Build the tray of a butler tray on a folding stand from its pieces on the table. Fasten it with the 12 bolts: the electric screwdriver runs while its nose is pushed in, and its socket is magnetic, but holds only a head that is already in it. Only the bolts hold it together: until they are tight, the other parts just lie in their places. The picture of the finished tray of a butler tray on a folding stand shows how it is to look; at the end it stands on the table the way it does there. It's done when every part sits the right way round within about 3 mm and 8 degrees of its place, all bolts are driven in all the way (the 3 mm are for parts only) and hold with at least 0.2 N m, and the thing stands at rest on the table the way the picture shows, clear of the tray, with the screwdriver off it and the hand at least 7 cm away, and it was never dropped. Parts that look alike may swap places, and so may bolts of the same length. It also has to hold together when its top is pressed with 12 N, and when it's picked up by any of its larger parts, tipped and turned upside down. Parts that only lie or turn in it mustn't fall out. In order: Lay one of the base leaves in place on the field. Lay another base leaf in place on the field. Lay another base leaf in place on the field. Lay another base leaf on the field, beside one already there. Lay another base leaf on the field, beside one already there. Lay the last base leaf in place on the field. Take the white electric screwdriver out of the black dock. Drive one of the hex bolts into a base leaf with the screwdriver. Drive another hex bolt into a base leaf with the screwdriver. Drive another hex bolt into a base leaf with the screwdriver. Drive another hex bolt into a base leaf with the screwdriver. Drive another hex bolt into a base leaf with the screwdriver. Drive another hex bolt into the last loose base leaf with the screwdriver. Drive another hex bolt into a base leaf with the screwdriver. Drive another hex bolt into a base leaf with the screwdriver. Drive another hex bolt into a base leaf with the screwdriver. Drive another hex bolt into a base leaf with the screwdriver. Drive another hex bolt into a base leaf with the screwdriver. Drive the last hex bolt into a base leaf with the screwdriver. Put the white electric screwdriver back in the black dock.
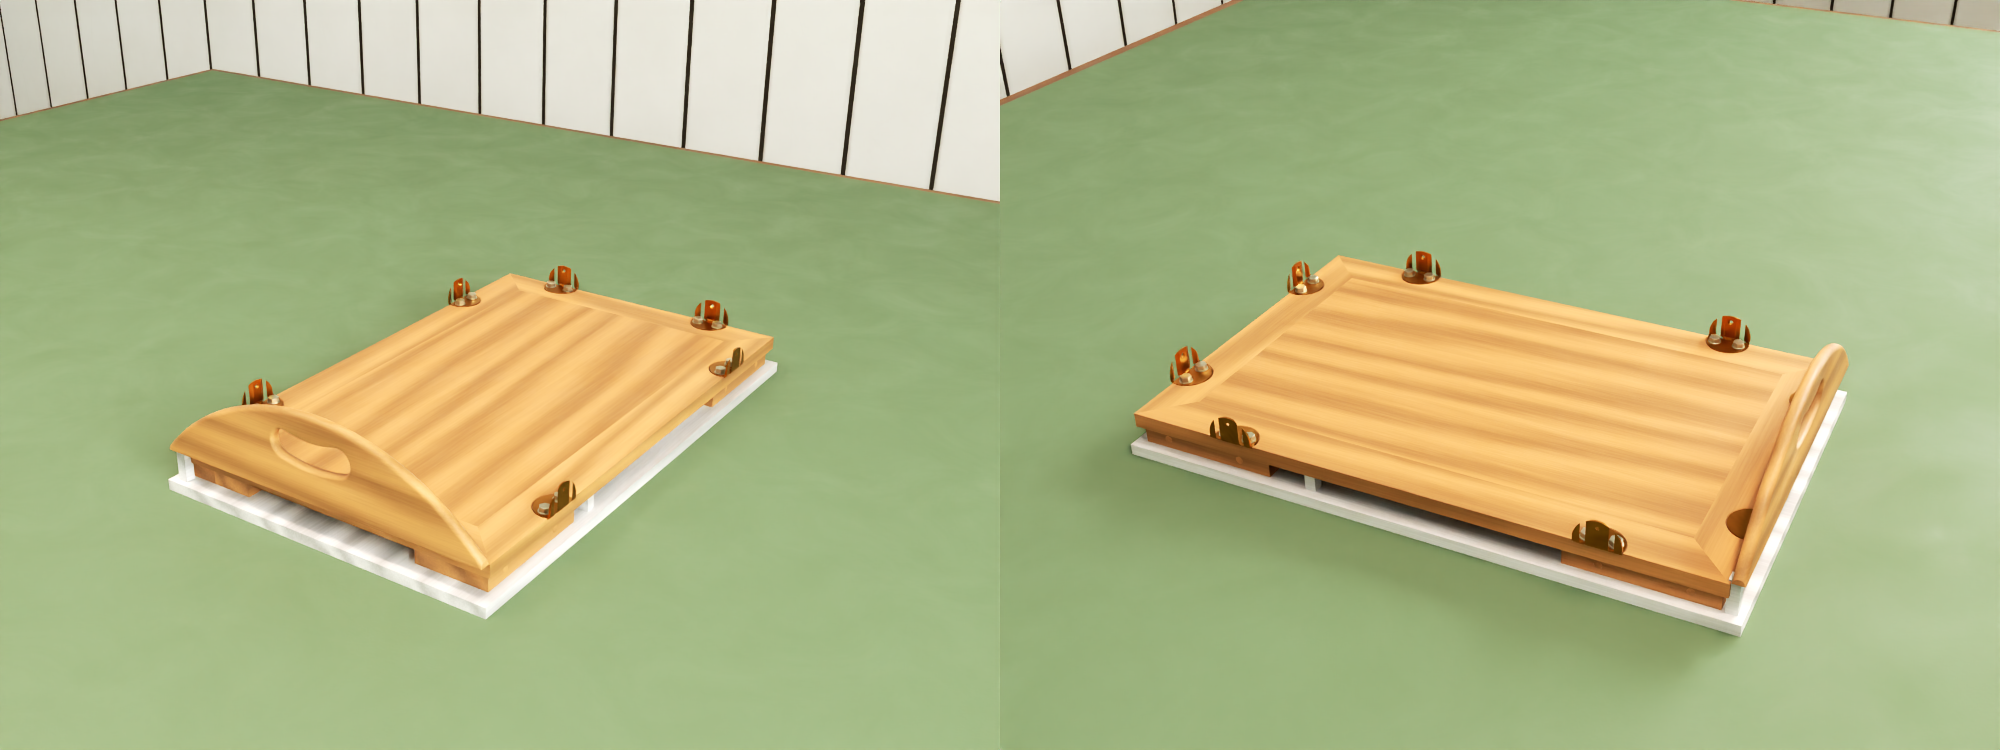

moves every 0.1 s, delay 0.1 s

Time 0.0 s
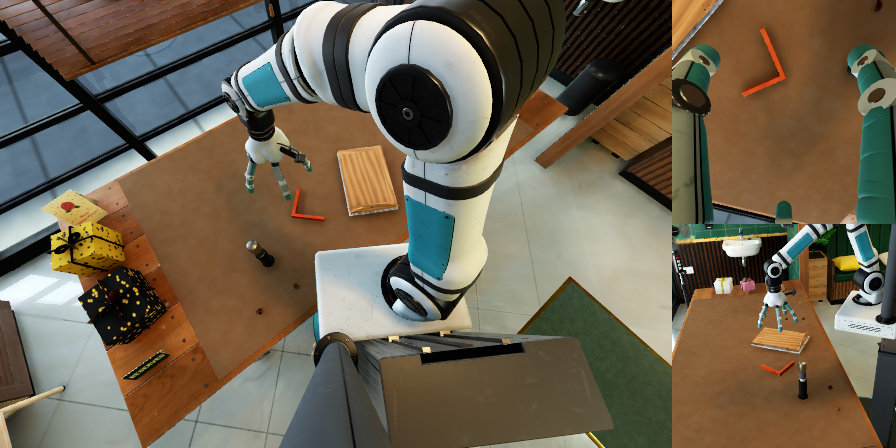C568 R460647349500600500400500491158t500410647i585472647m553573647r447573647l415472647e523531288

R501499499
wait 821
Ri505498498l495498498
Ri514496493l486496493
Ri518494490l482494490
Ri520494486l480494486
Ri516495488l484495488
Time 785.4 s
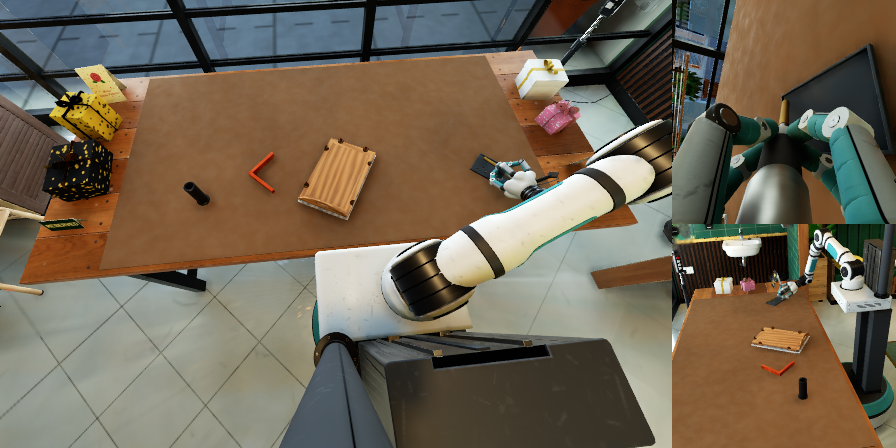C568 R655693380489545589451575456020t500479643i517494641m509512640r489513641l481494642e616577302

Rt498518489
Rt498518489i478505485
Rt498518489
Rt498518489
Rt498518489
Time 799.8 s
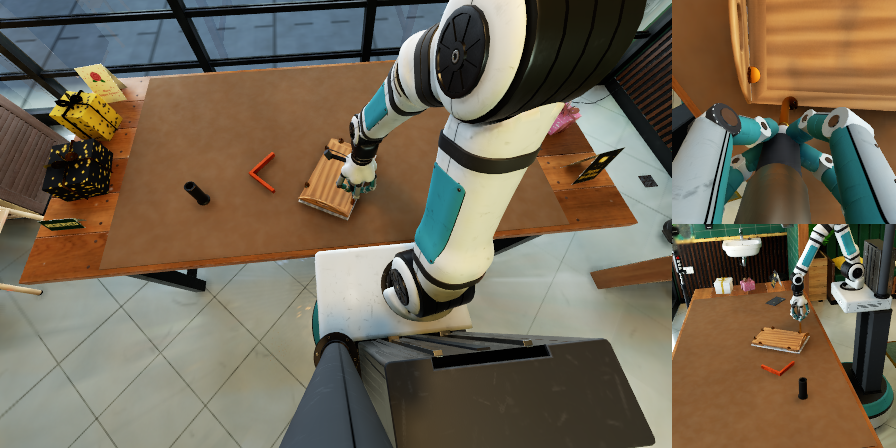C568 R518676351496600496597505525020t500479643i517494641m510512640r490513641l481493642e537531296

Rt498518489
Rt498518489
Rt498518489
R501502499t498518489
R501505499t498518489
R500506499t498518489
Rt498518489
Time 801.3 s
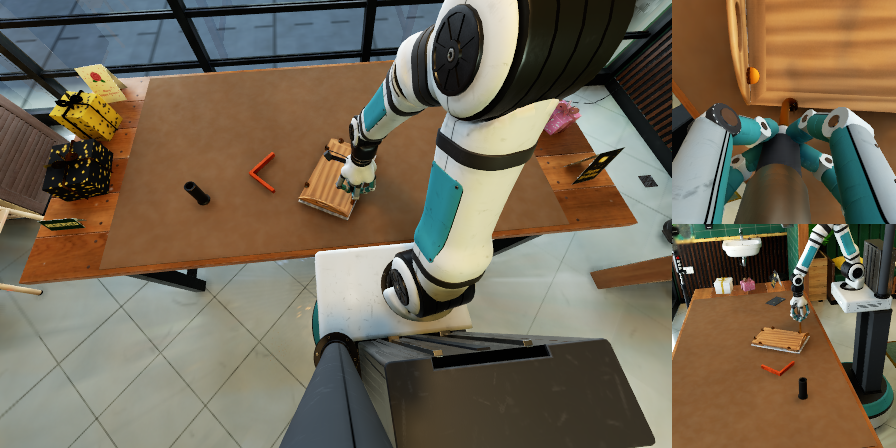C568 R517677352496600496597505525020t500479643i517494641m509512640r490513641l481494642e536531298

Rt498518489
R501504499t498518489
Rt498518489
Rt498518489
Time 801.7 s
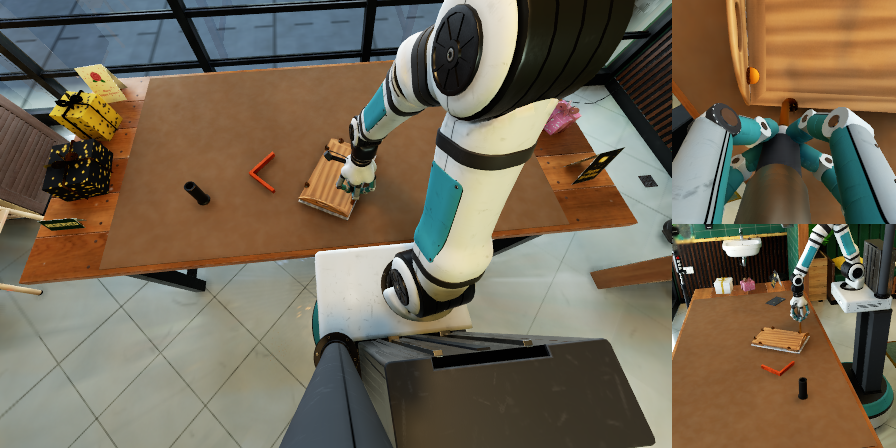C568 R517677352496600496597505525020t500479643i517494641m509512640r490513641l481494642e536531298

R501504500t498518489
Rt498518489
Rt498518489
Rt498518489
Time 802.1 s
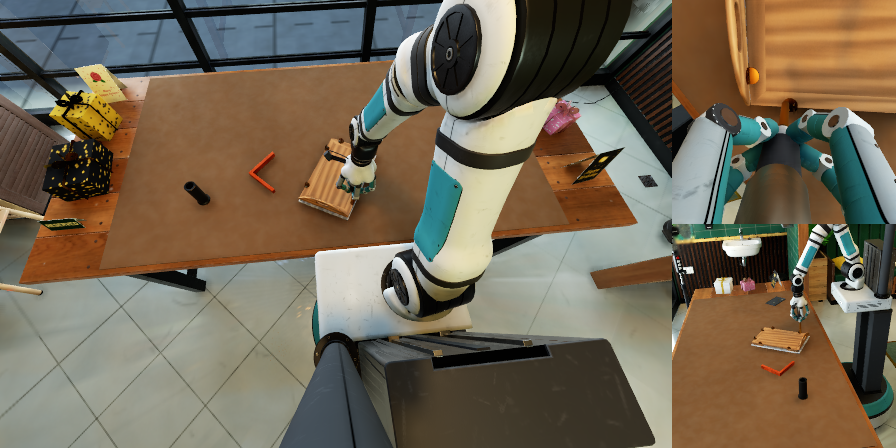C568 R517677352496600495597505525020t500479643i517494641m509512640r489513641l481493642e536531298

Rt498518489
Rt498518489
Rt498518489
R501503499t498518489m489483485
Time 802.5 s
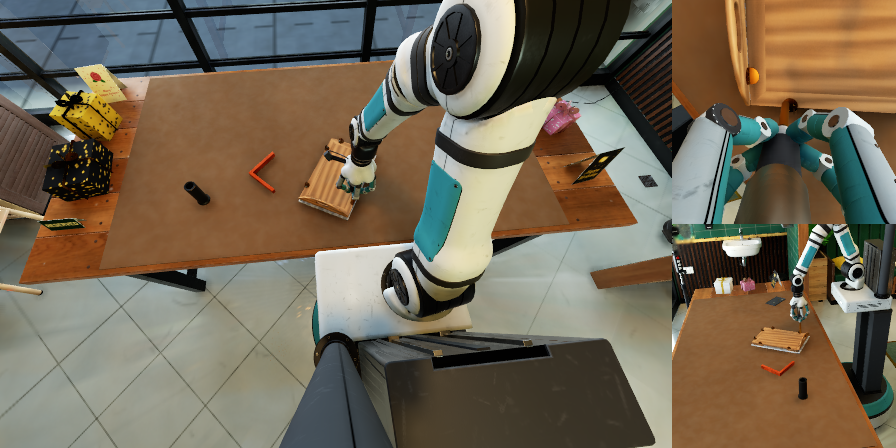C568 R517677352496600495597505525020t500479643i517494641m509512640r489513641l481493642e536531298

Rt498518489
Rt498518489
R501503499t498518489
Rt498518489
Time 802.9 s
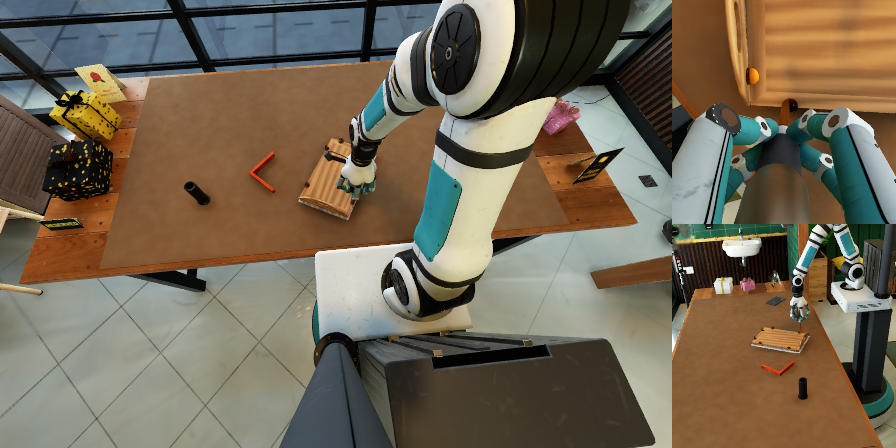C568 R517678352496600495597505526020t500479643i517492641m511511640r491514641l481495642e536531299

R502502500t498518489i478509485m486485485r509480485l526500483
R502498500t498519489
R502497500t498519489
R502499500t498519489
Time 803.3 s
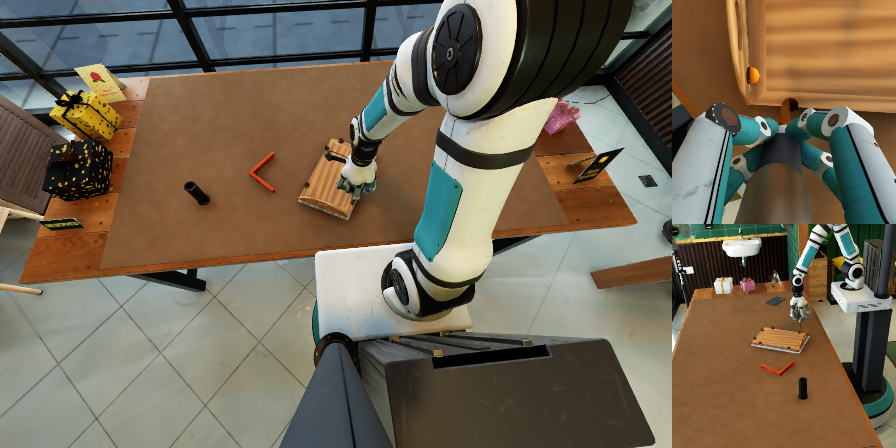C568 R518677352495600495596506526020t500478644i517493641m511511640r491514641l482494642e536531297

Rt498519488m486484485
Rt498519488
Rt498519488l526501483
Rt499519489i478508485
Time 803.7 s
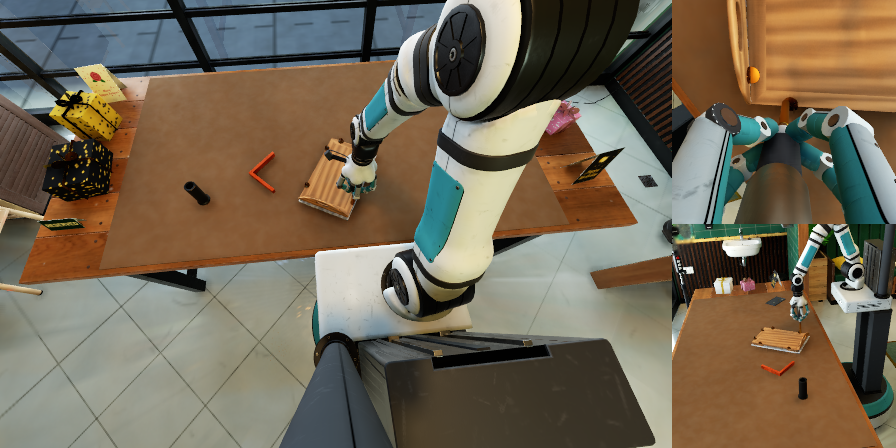C568 R518677352495600495597506526020t500478644i517493641m510511640r491513641l482494642e537531297

Rt499519489
Rt499519489r510481486
Rt499519488i478509484
Rt499519488
